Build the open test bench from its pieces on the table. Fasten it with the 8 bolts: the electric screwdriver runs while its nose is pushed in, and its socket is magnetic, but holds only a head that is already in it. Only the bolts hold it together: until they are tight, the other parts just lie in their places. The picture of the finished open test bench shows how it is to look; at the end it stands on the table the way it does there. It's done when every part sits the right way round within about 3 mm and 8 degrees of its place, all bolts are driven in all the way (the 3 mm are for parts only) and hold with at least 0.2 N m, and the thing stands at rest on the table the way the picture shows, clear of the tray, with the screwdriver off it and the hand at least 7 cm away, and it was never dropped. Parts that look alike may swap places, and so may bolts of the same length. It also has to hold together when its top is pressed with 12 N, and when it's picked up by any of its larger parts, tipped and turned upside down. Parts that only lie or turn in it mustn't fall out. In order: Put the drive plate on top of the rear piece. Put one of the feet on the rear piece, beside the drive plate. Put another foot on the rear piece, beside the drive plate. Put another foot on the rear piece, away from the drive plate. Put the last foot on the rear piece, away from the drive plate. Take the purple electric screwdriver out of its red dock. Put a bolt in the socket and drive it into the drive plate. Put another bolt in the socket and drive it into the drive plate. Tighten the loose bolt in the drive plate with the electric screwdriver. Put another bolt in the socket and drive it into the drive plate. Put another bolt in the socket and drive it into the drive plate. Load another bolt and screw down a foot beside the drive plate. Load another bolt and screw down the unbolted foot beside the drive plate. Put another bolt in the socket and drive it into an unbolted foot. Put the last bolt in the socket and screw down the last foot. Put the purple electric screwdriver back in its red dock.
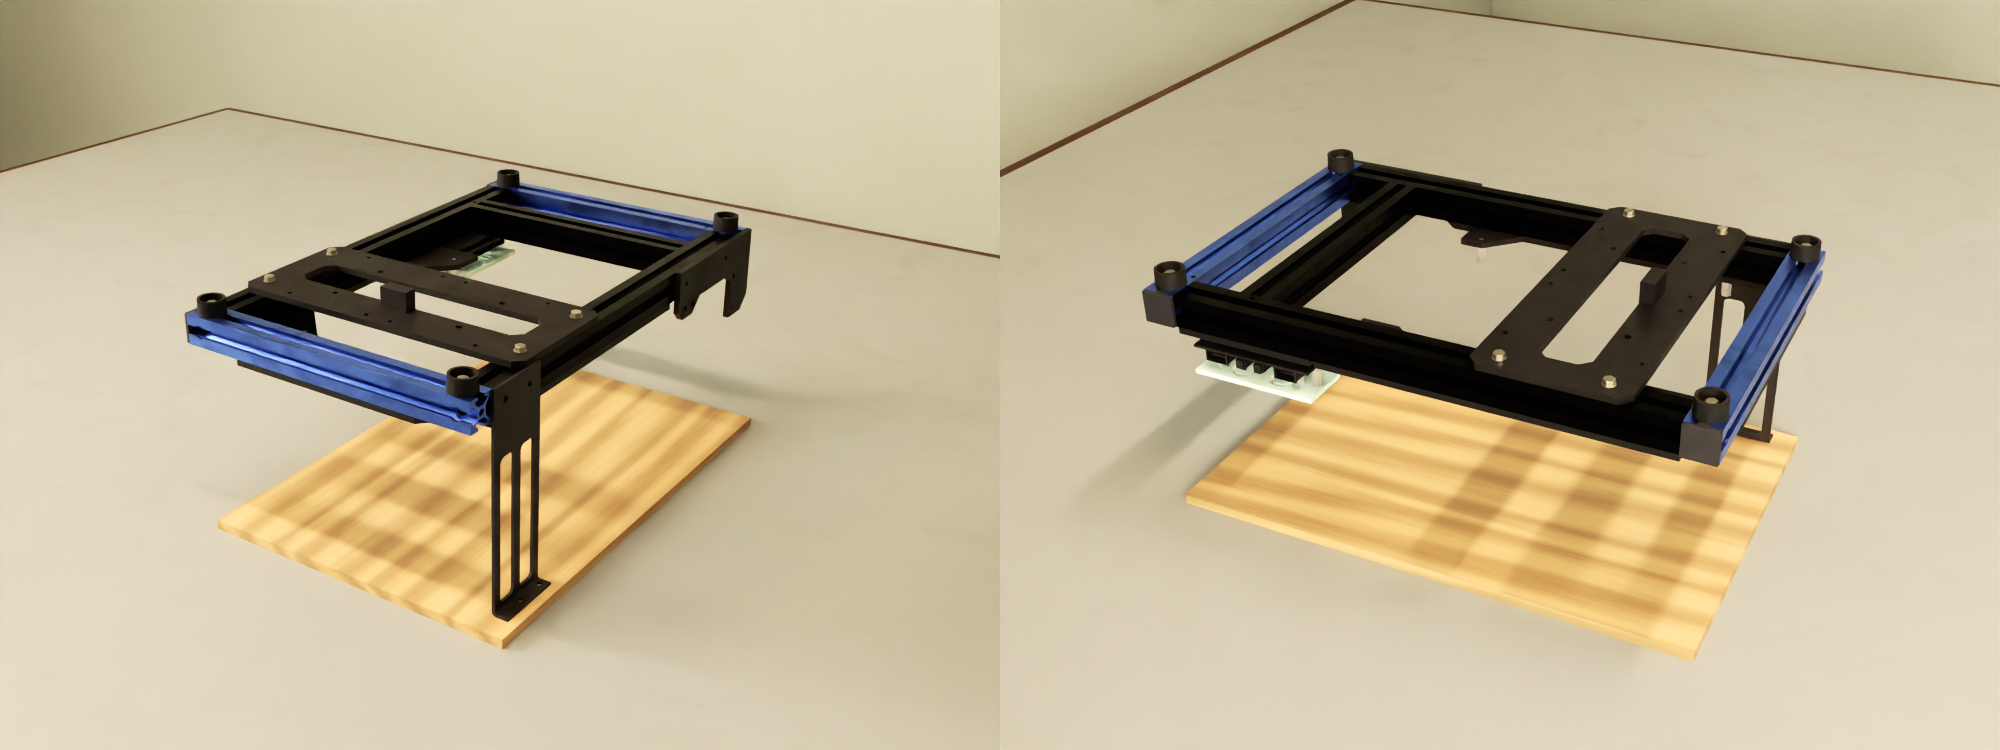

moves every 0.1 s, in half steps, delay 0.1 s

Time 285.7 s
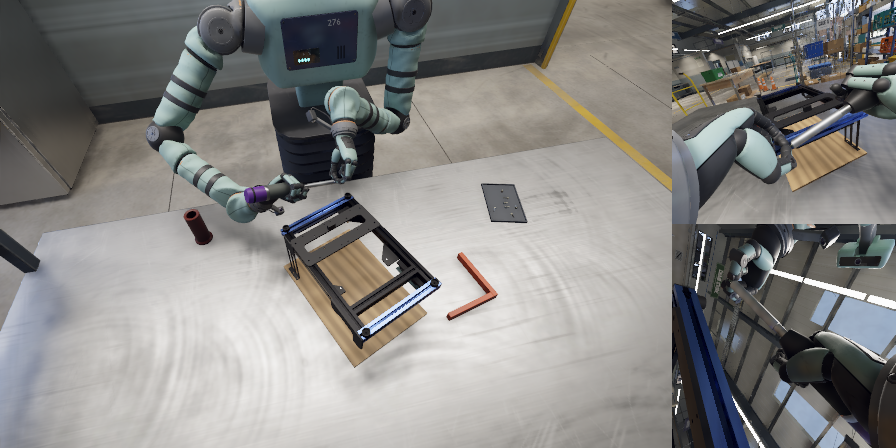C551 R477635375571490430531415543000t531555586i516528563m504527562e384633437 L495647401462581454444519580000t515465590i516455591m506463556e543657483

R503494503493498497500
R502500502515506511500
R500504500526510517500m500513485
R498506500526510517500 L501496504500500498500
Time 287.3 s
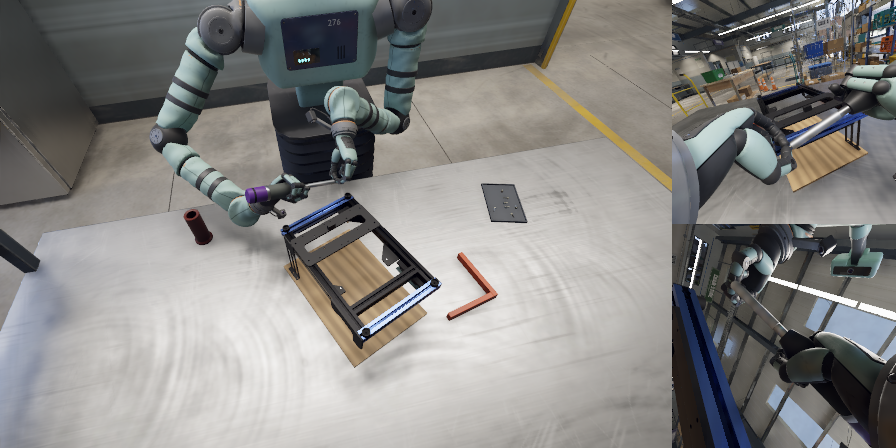C551 R477634375572484432527417548000t531555586i516528563m504527562e386634436 L496647401463581454444519580000t515466590i516455591m506463556e543657483

R491496496515506511500
R491498496517508513500
R491498496512506510500
R493496497m500513485
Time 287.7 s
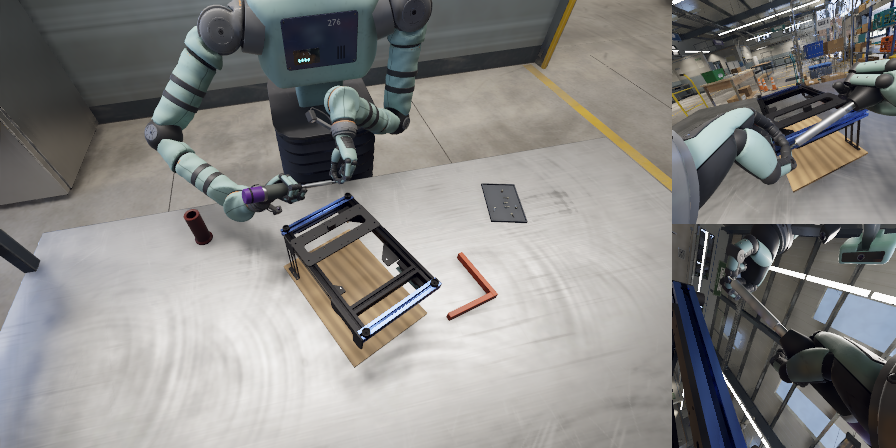C551 R475635374570494428534415540000t531555586i516528562m505527562e383632438 L496647401463581454444519580000t514466590i516455591m506463556e543657483

R496488501502500502500
R502496502500500502500
hold
R503498503
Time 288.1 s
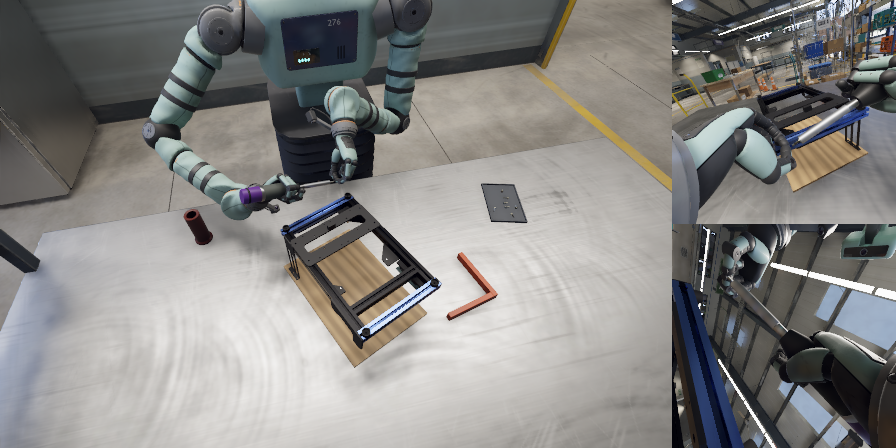C551 R474635374569497428535414538000t531555586i516528562m505527562e382632438 L496647401463581454444519580000t515465589i516456591m506463556e543657483

Rm499513485
Ri501508479
hold
R500492502
R499482504
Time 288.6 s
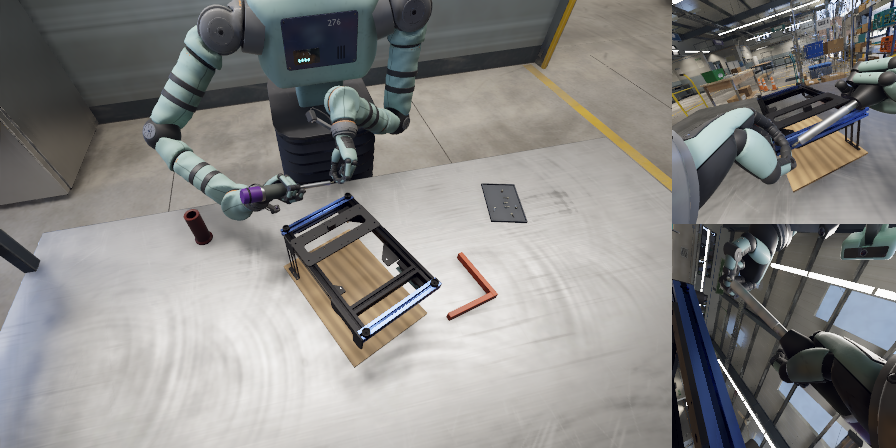C551 R474635374569497428535414538000t531555586i516528562m504527562e382632438 L496647401463581454444519580000t515465589i516456591m506463556e543657483

R499472506502500500500
R503464512
R503462516
R503468514
